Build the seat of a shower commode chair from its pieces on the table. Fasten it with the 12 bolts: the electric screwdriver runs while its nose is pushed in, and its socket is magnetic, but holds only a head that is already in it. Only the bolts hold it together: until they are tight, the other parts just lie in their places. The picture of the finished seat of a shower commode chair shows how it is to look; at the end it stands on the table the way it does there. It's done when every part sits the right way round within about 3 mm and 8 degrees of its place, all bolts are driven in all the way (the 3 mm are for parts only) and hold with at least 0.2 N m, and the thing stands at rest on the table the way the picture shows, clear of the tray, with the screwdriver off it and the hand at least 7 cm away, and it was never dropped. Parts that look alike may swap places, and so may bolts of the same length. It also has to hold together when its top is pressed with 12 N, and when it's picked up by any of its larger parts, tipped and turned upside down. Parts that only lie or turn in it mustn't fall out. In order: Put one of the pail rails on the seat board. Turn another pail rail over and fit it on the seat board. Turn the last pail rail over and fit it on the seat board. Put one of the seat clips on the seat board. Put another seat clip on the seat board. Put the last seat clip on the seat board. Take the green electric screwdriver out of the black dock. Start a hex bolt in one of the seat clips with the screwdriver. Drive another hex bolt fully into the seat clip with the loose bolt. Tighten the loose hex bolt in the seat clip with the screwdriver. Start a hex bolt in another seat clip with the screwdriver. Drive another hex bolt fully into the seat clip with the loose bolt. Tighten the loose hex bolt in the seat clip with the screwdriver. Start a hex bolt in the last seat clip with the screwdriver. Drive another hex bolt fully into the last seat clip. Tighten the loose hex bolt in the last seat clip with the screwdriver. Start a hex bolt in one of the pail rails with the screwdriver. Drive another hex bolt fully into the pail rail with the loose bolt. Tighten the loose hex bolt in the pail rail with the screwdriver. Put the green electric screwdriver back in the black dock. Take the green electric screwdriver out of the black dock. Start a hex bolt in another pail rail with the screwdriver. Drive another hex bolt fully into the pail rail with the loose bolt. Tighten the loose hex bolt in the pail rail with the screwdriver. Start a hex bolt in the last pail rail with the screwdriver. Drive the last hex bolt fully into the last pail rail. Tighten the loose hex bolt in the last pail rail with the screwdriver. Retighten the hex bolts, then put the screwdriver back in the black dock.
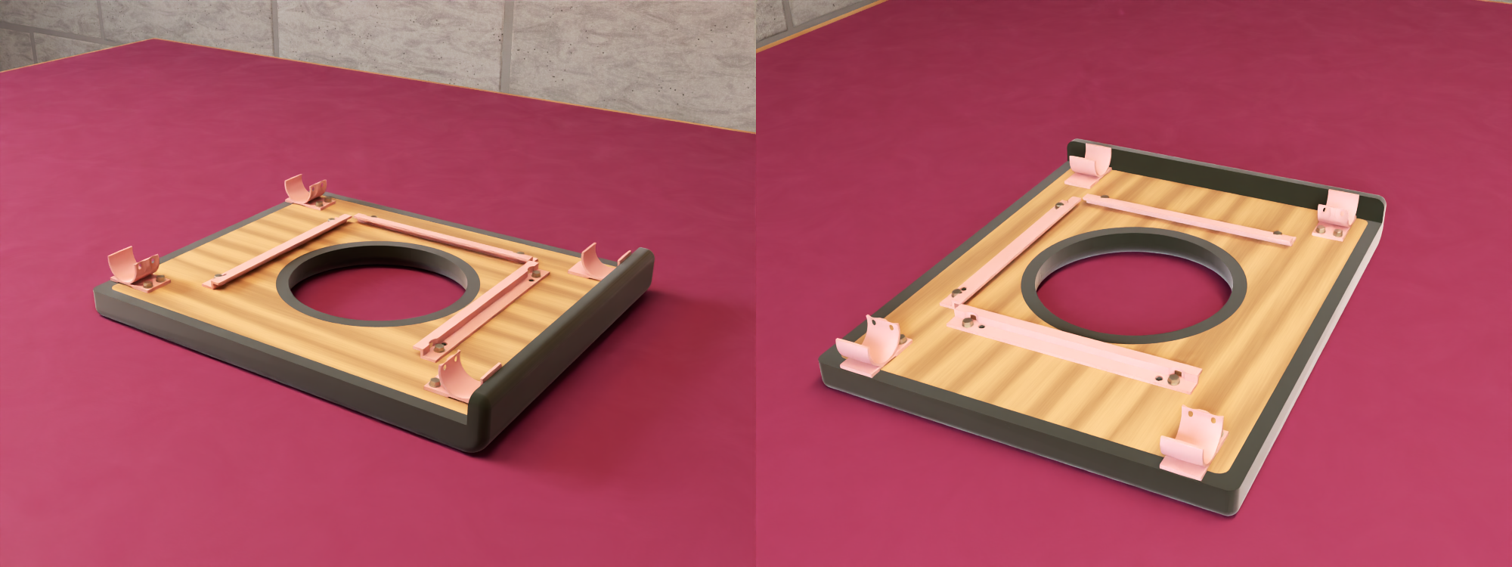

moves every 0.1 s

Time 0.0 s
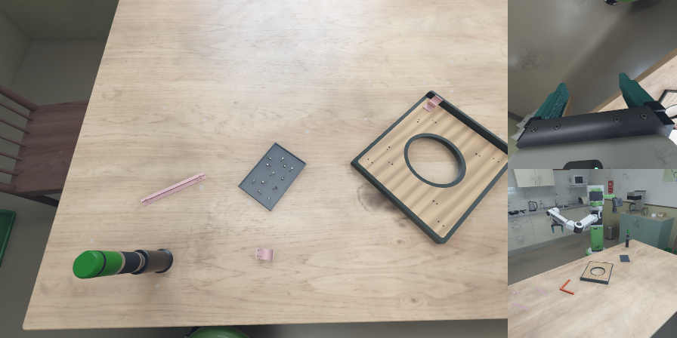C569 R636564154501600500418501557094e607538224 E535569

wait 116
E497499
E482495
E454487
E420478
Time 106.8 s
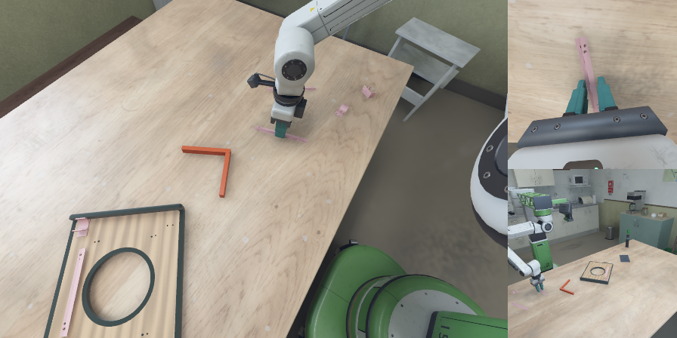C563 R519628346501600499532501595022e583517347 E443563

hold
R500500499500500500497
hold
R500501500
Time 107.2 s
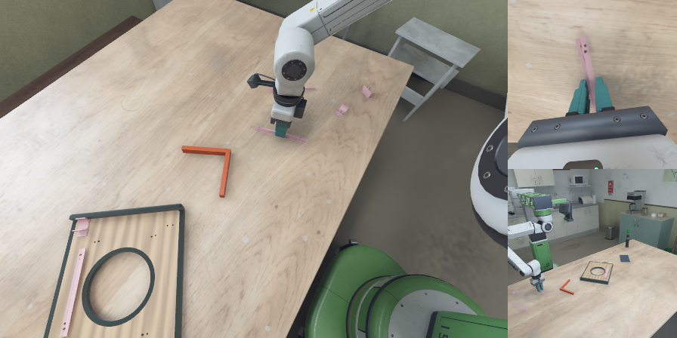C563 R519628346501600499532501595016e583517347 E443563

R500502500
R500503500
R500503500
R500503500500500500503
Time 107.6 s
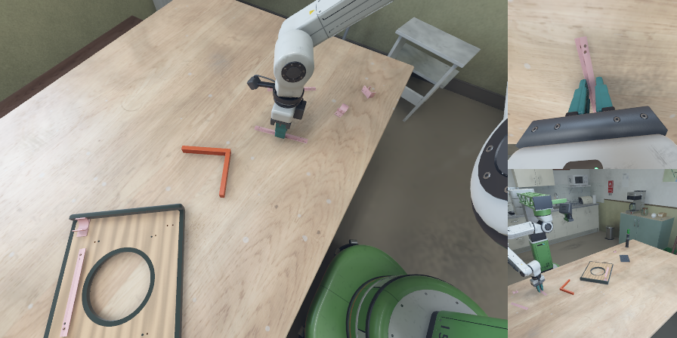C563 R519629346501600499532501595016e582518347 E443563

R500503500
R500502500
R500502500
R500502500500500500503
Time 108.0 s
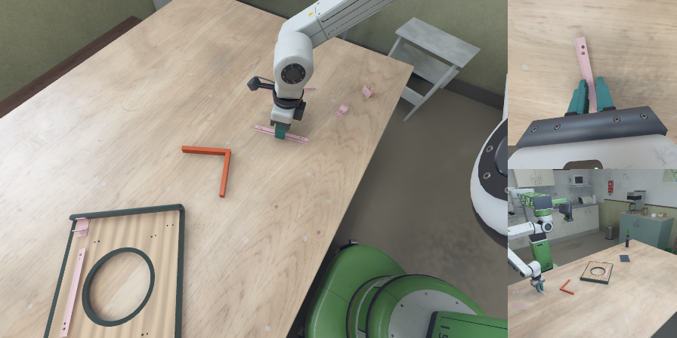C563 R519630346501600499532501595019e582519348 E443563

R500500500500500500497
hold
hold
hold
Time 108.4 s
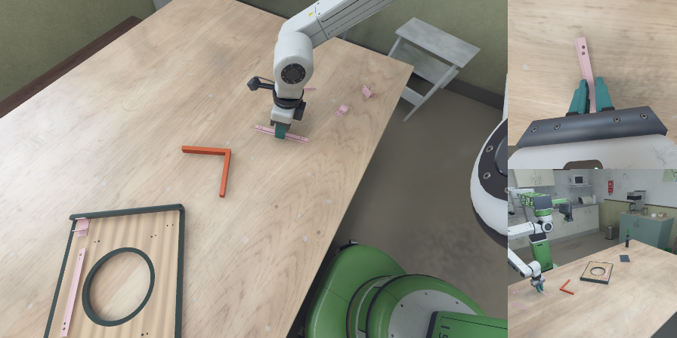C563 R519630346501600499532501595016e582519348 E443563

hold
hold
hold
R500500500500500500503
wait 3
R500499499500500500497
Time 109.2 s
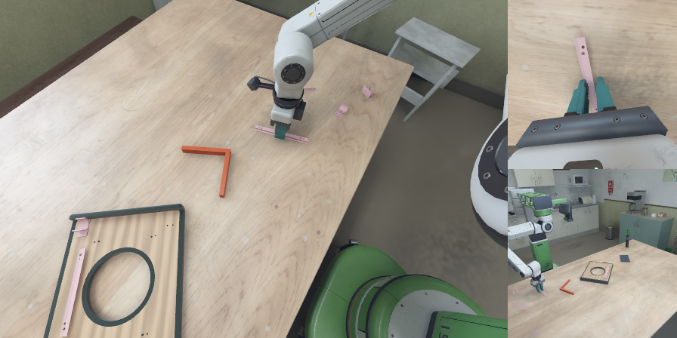C563 R519630346501600499532501595019e582519348 E443563

R500499498
hold
hold
hold
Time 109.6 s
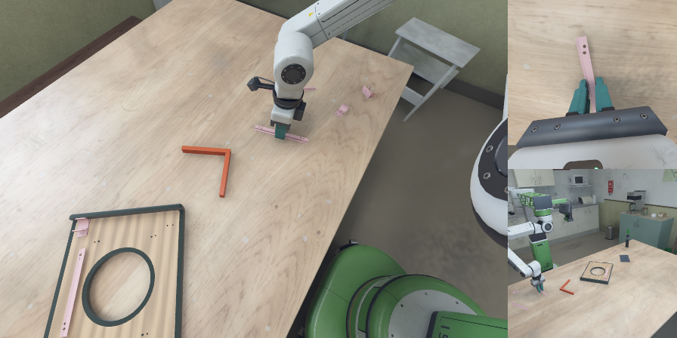C563 R519630346501600499532501595016e582519347 E443563

R500500500500500500497
hold
R500500500500500500497
hold
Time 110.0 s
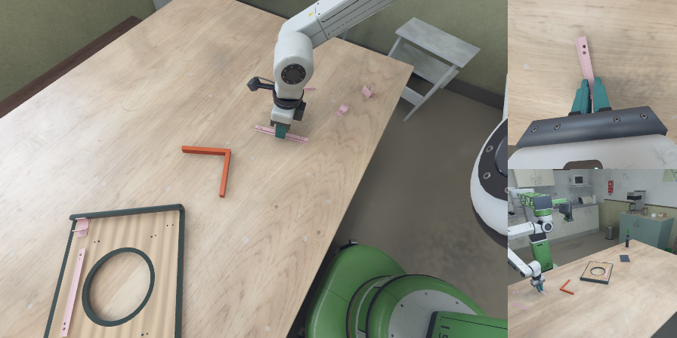C563 R519630346501600499532501595010e582519348 E443563

R500500500500500500497
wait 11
R500498500
R500494500
R500488500
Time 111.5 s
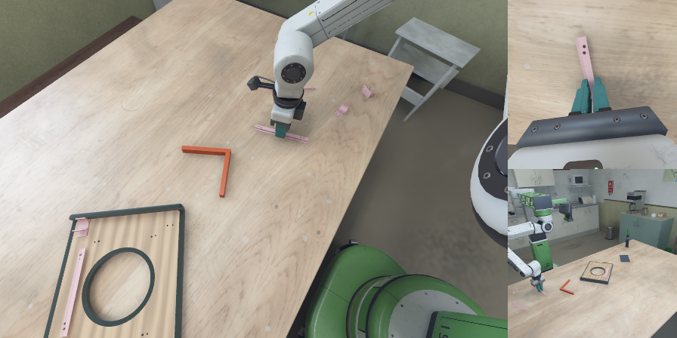C563 R519629346501600499532501595010e582518347 E443563

R500479501
R498474500
R494473496
R485477489500498500500
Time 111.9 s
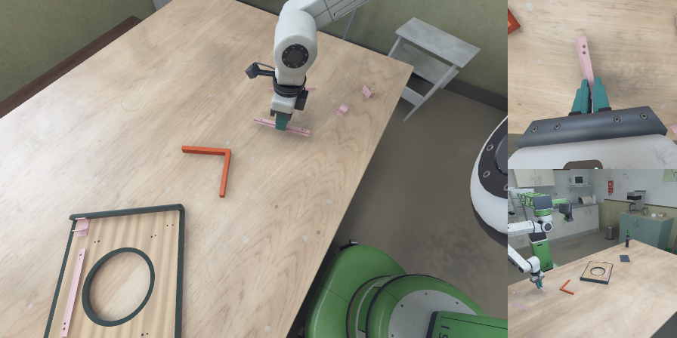C563 R518619346501600499532501595010e583511346 E443563

R474484481500496500500
R464492474500495500500
R458496469500495500500
R454498465500494500500
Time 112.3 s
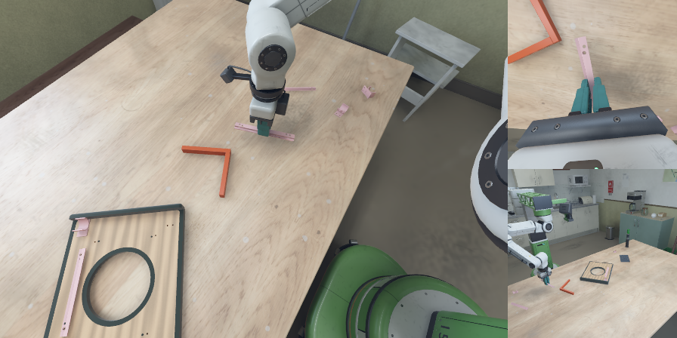C563 R504615336501600500525500597010e570509350 E443563

R452499460500494500500
R452500455500493500500
R456500452500493500500
R461500451500493500500
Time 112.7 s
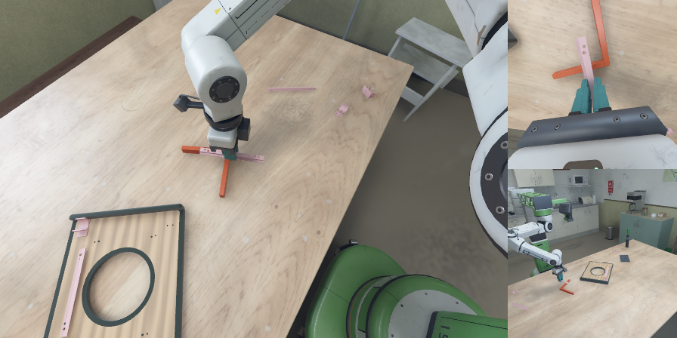C563 R484615318501600500516500599010e544514353 E443563

R465500450499494500500
R468500447499494500500
R470500444500493501500
R473499441500493501500
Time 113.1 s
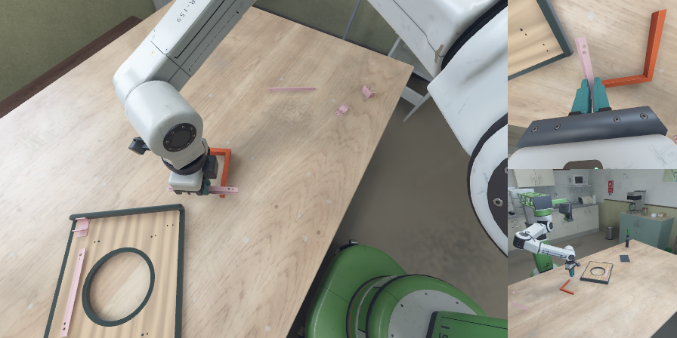C563 R469615295501600500506500600010e519519349 E443563

R477500439500493500500
R480500439500493500500
R482500440500494500500
R484500446500495500500
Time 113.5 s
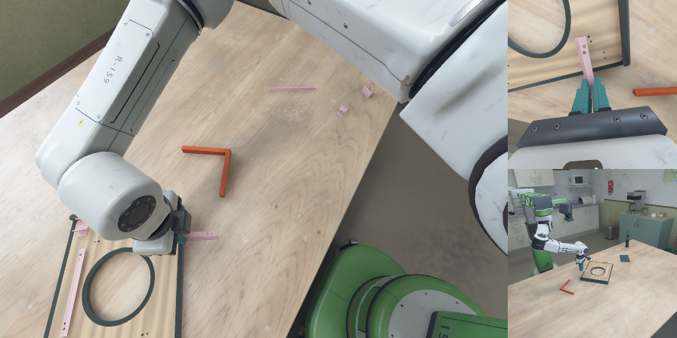C563 R460615270501600500496500600010e495524337 E443563

R487502455500495500500
R490506467500496501500
R493513481
R496515492499499500500
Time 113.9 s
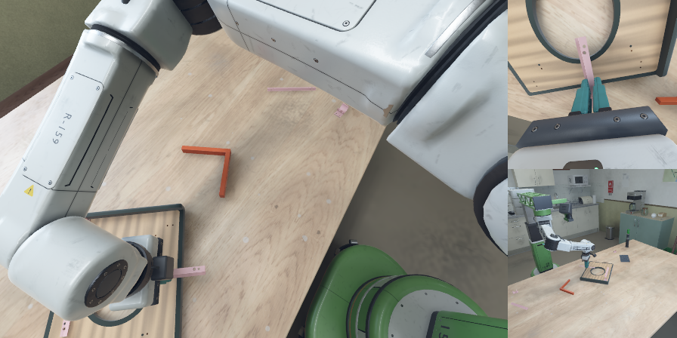C563 R456618255501600500491500600010e483528326 E443563

R499509498
hold
hold
hold
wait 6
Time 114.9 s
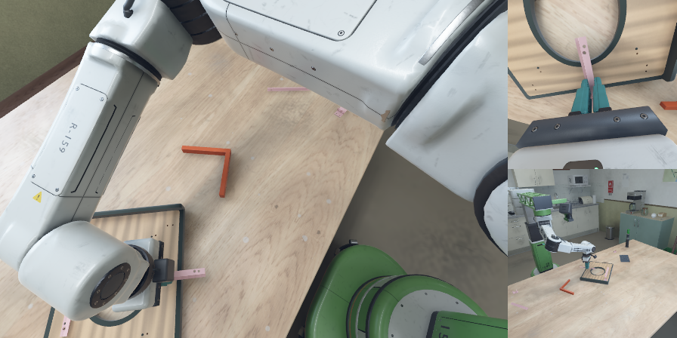C563 R455620254501600499490501600010e482530326 E443563

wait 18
R500500499
R500504498
R499509498
R500510498
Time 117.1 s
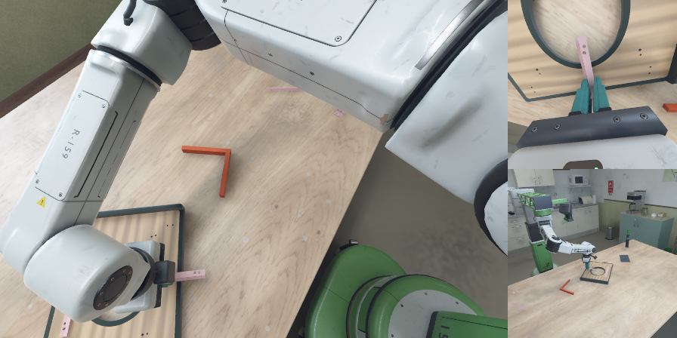C563 R455623254501600499490501600010e482531325 E443563

R500507499
R500505500
R500503500500500500505
hold
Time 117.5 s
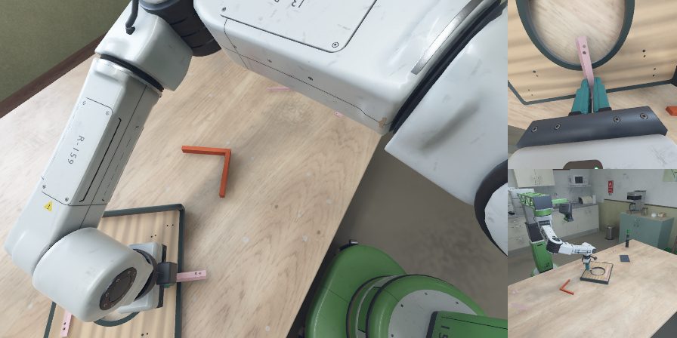C563 R455625254501600499490501600010e482533324 E443563

hold
hold
hold
hold
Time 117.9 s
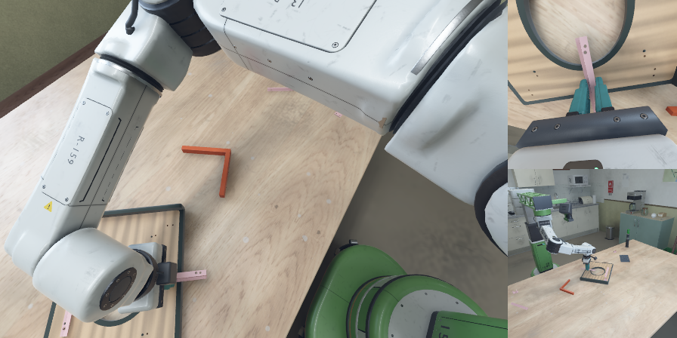C563 R455625254501600499490501600015e482533324 E443563

hold
hold
hold
hold
hold
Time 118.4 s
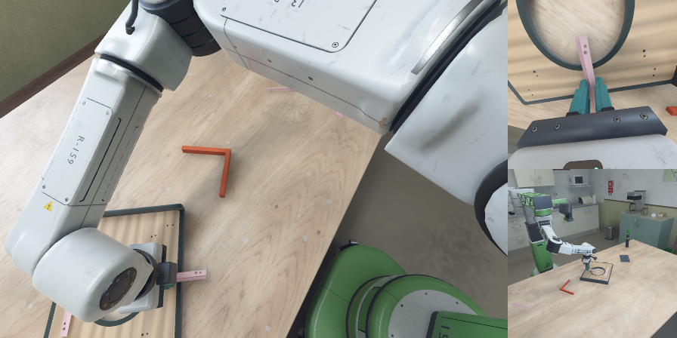C563 R455625254501600499490501600015e482533324 E443563

hold
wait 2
R501499500501500500503
R501495500
R502490500502500500500
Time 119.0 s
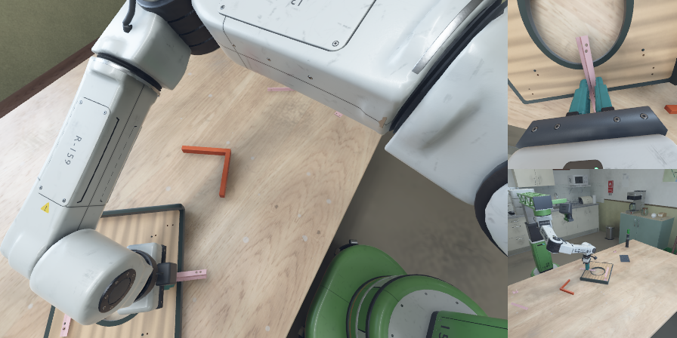C563 R455624254501600500490500600015e481532324 E443563

R504484499506500501500
R508484498513500501497
R512489497520500502500
R514495497526500503500
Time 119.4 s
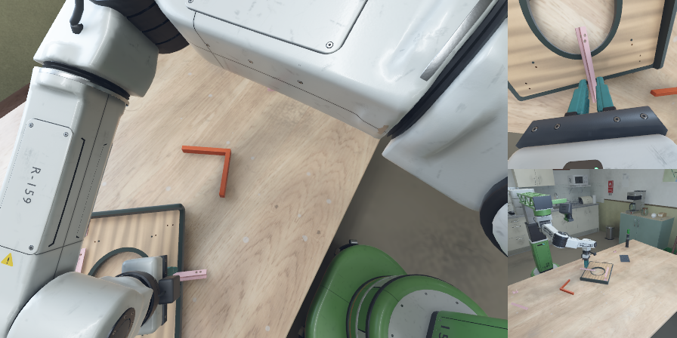C563 R459618253499597522490478597015e474526316 E443563

R515498497530500503500
R515500497531500503500
R516501496532500504500
R516501496531500504500
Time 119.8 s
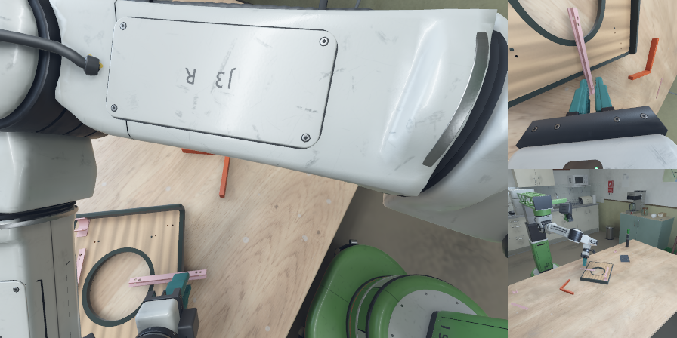C563 R466618251494578562492437578015e460527287 E443563

R516501496529500503500e488517430
R513501498523500502503e494511440
R509500498516500501500
R505500499509500501500
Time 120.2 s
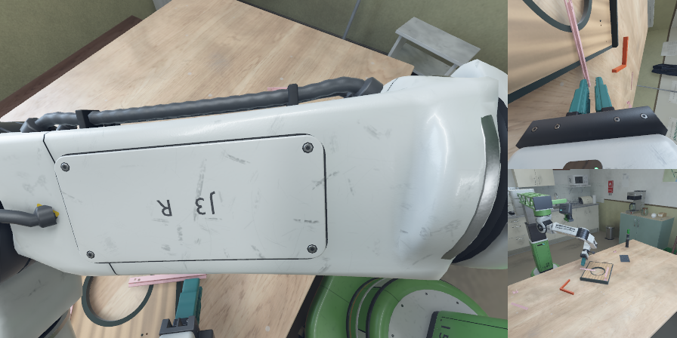C563 R470618250493556583494417556015e456532263 E443563

hold
R501500500501500500503
R500500500500500500497
hold
hold
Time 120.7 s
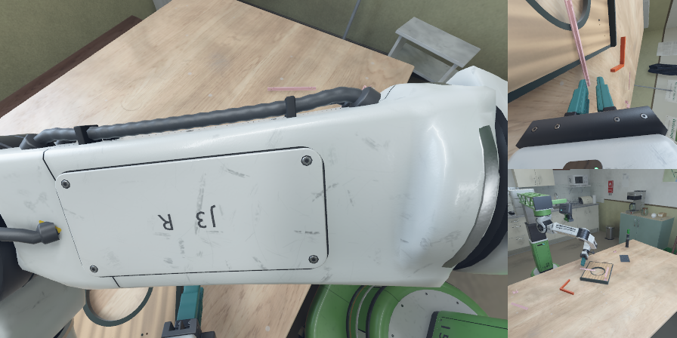C563 R471618250492554583495416554018e456534261 E443563

R500500500500500500507
hold
hold
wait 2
R500499500500500500503
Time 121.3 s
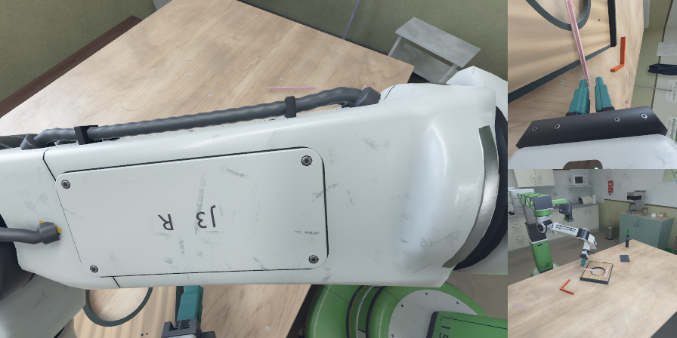C563 R470618250492554583495416554018e456534261 E443563

hold
R500499500500500500497
hold
hold
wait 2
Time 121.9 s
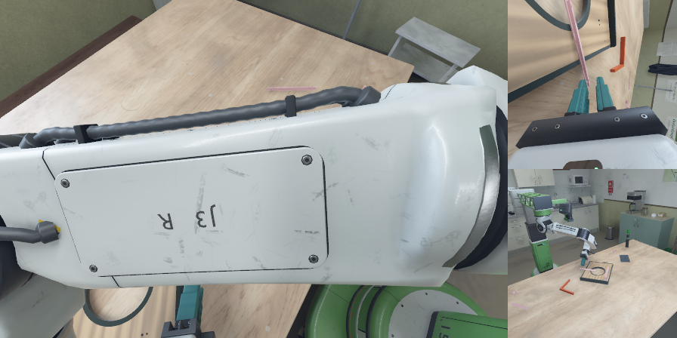C563 R470618250492554584494416554015e456534261 E443563

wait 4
R501500500500500500503
hold
R500500500
hold
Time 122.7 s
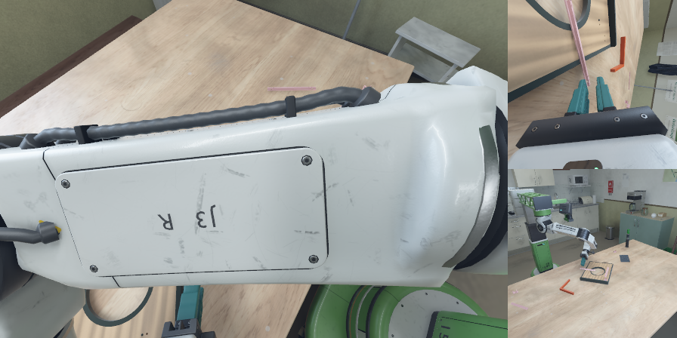C563 R470618250492554584494416554018e456534261 E443563

R500500500500500500497
hold
hold
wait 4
R500501501
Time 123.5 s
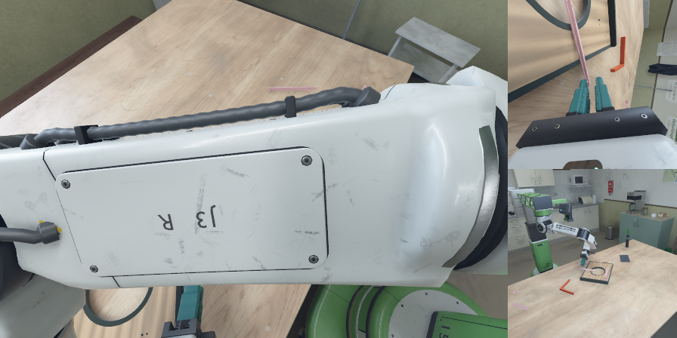C563 R471618250492554584494416554015e456534261 E443563

R500503502500500500503
R500506503
R500510505
R499511506
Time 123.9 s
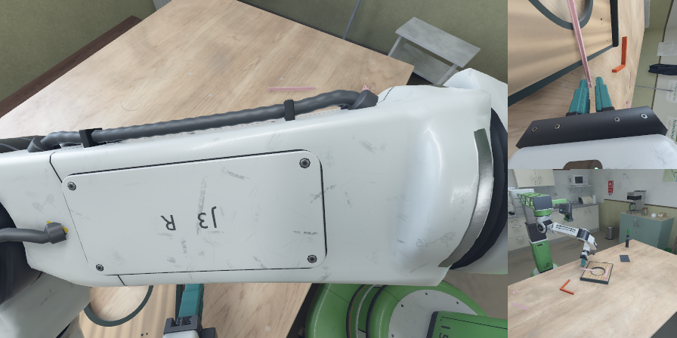C563 R470621251492554584495416554016e457535262 E443563

R499510506500500500497
R499507506500500500497
R500505507
R500504507
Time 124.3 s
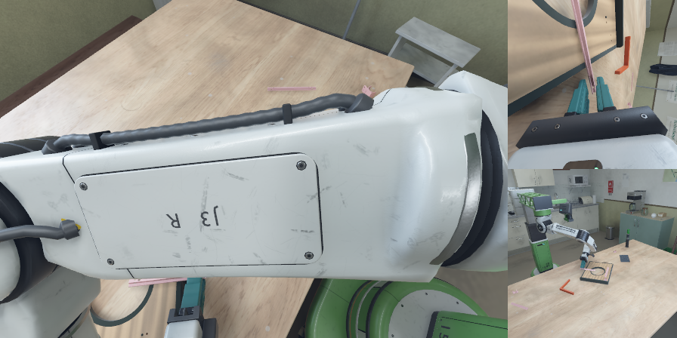C563 R470624254492554584494416554016e457537263 E443563

R500503505500500500497
hold
hold
hold
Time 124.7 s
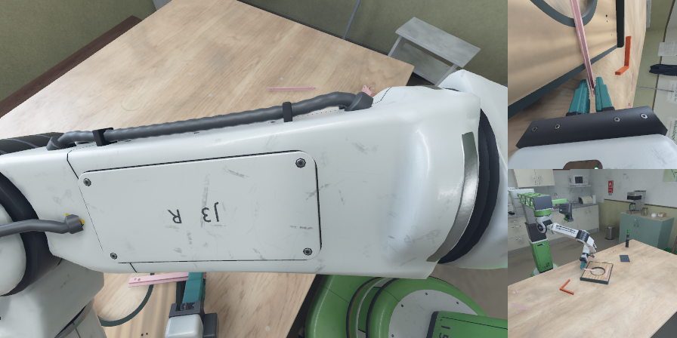C563 R470625256492554584494416554015e457537264 E443563

hold
R500499500500500500497
hold
R500500500500500500497
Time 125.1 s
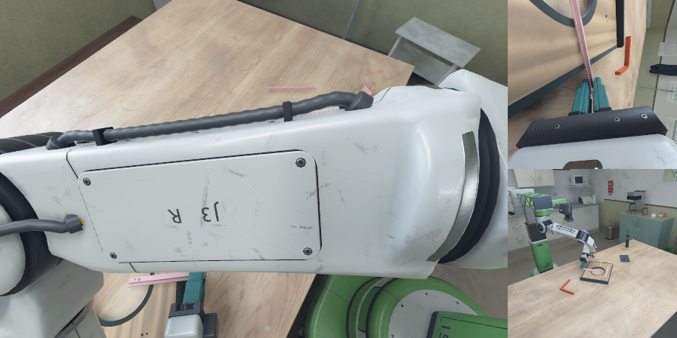C563 R470625256492554584494416554010e457537264 E443563

hold
hold
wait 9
R501499500
R501497500
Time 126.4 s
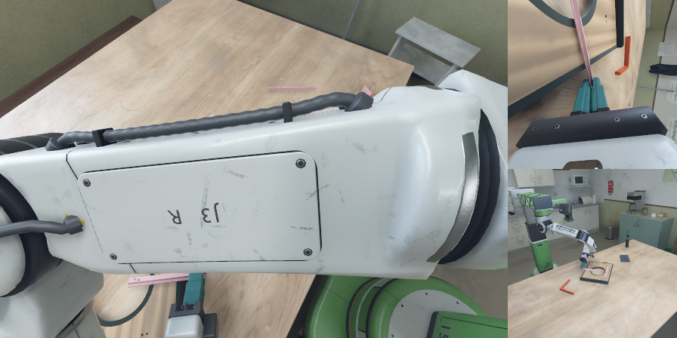C563 R470625256492554584495416554006e457537264 E443563

R500495501499500500500
R500491501497500500500
R500490500493500499500
R500492499485500498500
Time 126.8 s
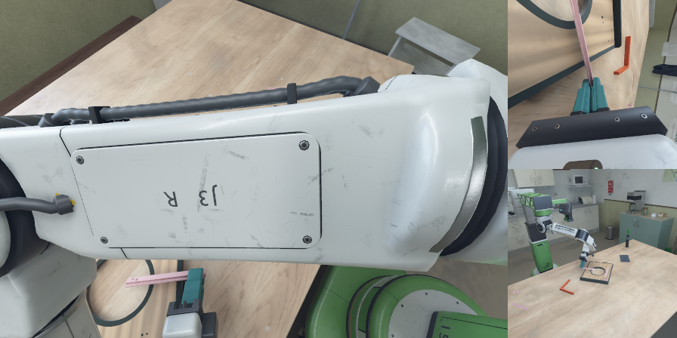C563 R470622256492558581494419558006e457533267 E443563

R500496499477500497500
R501498500471500497500
R501499500467500496500
R501499500465500496500
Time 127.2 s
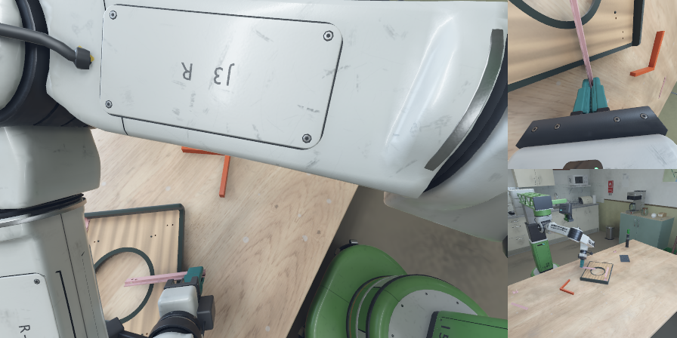C563 R470621255496586552491448585006e461524291 E443563

R501500499465501496500
R500500498465501496500
R500500498465500496500
R500500498465500496500
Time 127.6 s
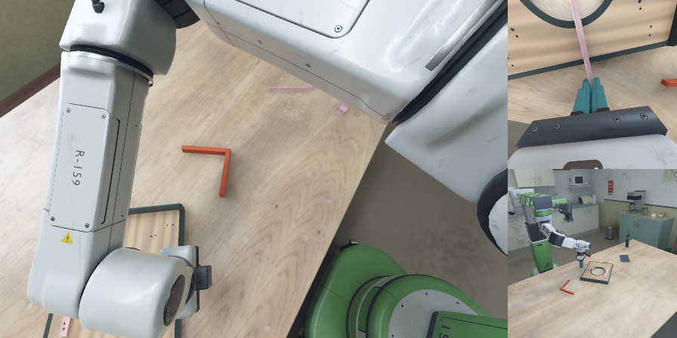C563 R470621255501600503490497599006e480522324 E443563

R501500498465500496500
R501500499464500496500
R500501499464500497500
R499502499464501497500
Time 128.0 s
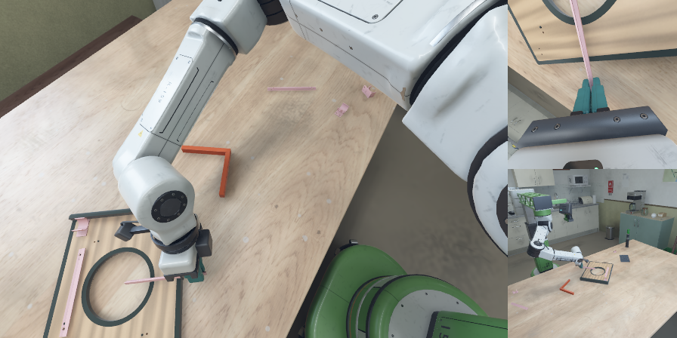C563 R471621254506589454491546588006e510537344 E443563

R499502498466501497500
R499501498469500497500
R499501498475500498500
R500503499484500498500
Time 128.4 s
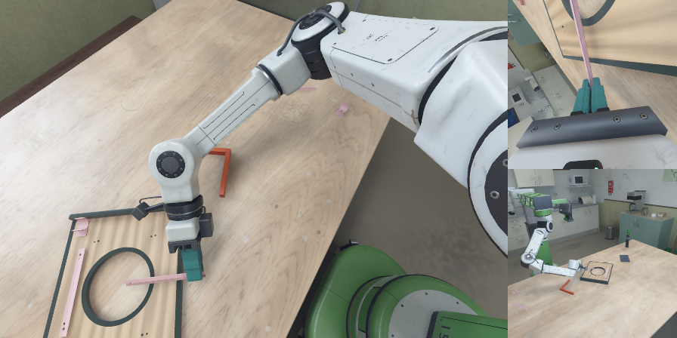C563 R470621254508560421494580560006e532562343 E443563

R501505499492500499500
R501506500
R501506500499500500500
R500504500
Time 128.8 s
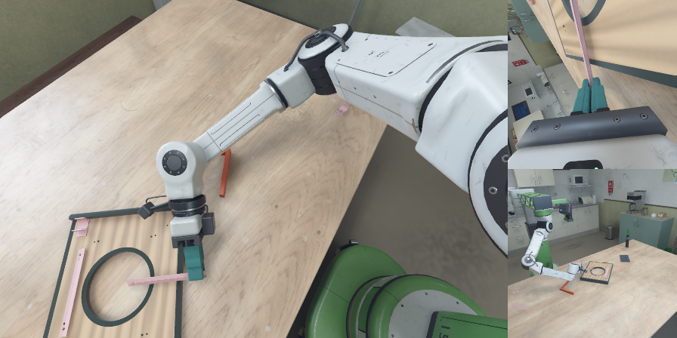C563 R470624254509554416494584554006e535568341 E443563

R500503500500500500513
hold
hold
hold
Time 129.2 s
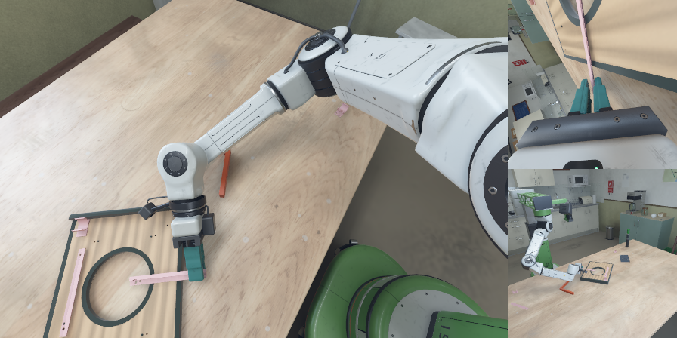C563 R470624254509554416494584553016e535568340 E443563

hold
hold
R500499501
R500497503
R500495506
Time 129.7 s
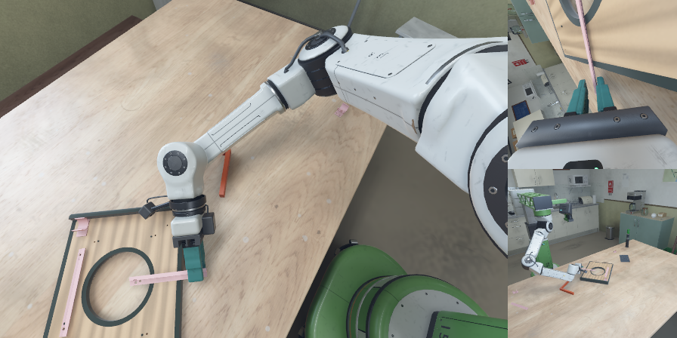C563 R470624254509554416494584554019e535568341 E443563

R499493509
R499493510
R499495509
R499497506
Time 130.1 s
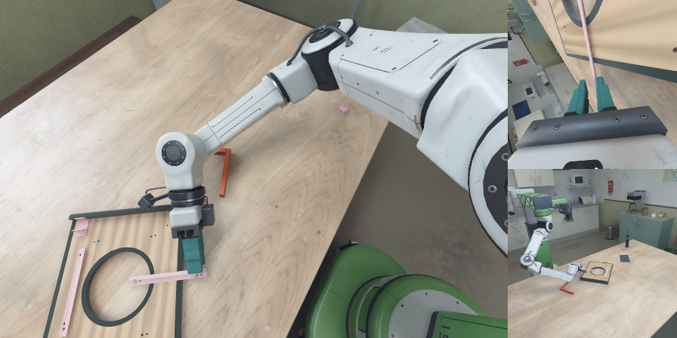C563 R470621258509554416494584553019e536566342 E443563

hold
hold
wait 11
R500499500500500500526
R500494500
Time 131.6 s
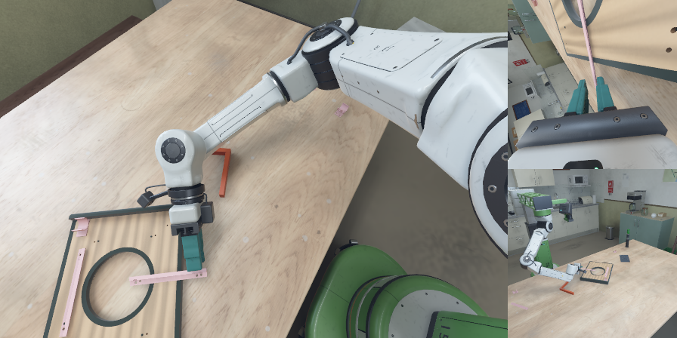C563 R470621259509554416494584553019e536565342 E443563

R500487500501500500500
R496483499506500500500
R491484498513500501500
R484490496522500502500
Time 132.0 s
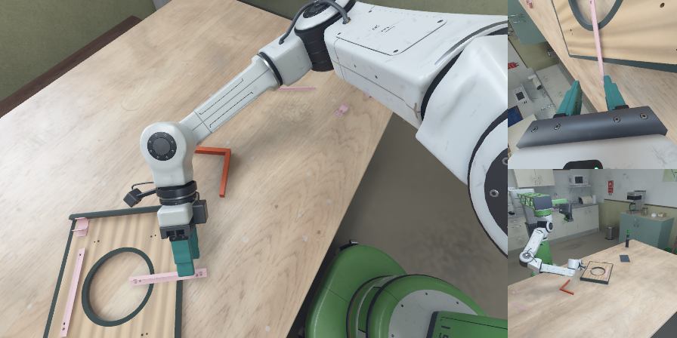C563 R467615258508565424494576564045e531557345 E443563

R479496494530500503500e439440501
R476499493535500504500
R474499493536500504500
R475499493535500504500
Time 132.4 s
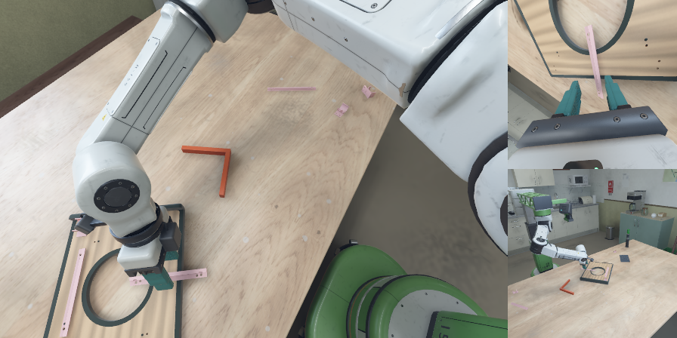C563 R457615255505594465491535593045e501529340 E443563

R477499494533500504500
R481498495526500504500
R487498497518501503500
R494499499510501501500
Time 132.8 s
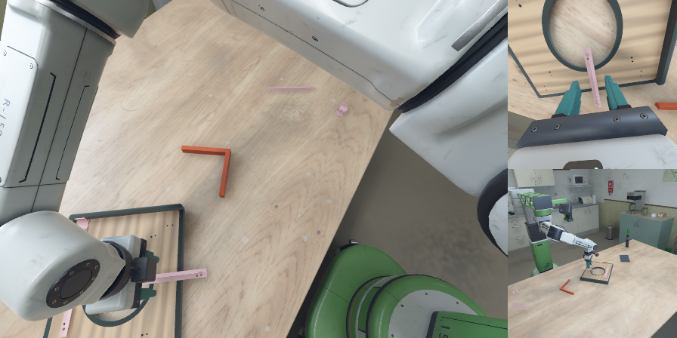C563 R450614254500600498490502600045e478512320 E443563

hold
hold
hold
R500500500
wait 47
R501501500500500500497
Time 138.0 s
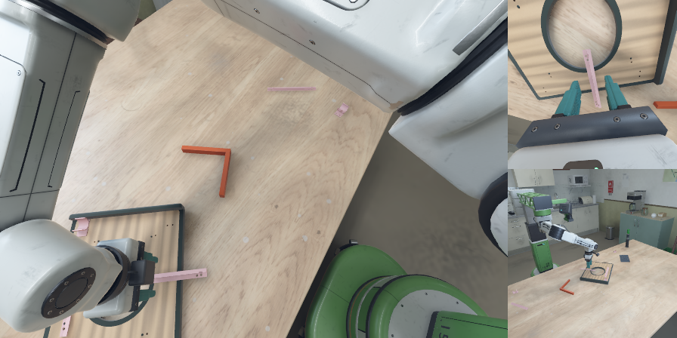C563 R450614254501600500490500600045e476512318 E443563

R504504500
R508509501
R512514503
R512517503
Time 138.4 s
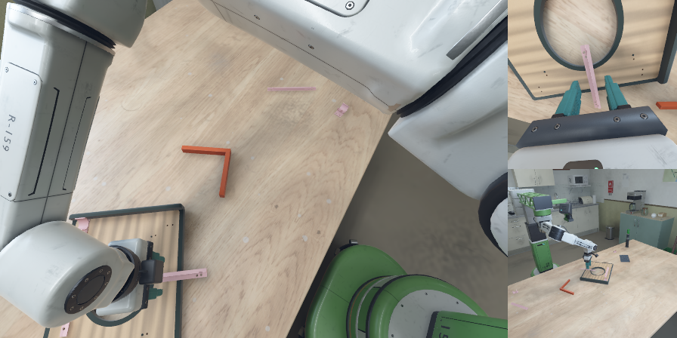C563 R453618254501600500490500600042e476514318 E443563

R509515502500500500497
R505511501
R503509501500499500497
R501507501
